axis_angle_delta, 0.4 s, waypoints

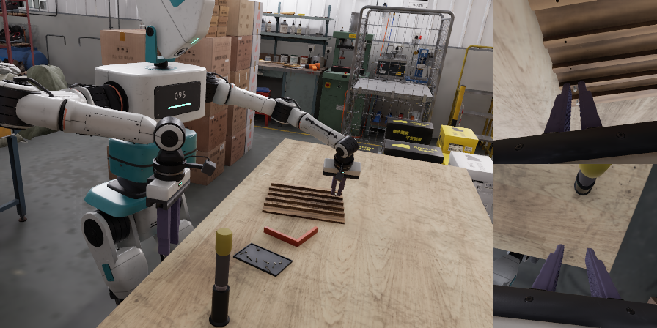R 420 -331 177, 0 0 -100, 34 -94 0, 38. L 509 504 53, -20 47 -86, -92 -39 0, 13. Base. Camera 982 -924 678, -50 80 -35, 83 55 7

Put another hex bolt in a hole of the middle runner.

left position: -1.3 -15.3 2.1; rotation: -0.67 -0.63 0.39 24.6
base: 0.0 0.0 0.0
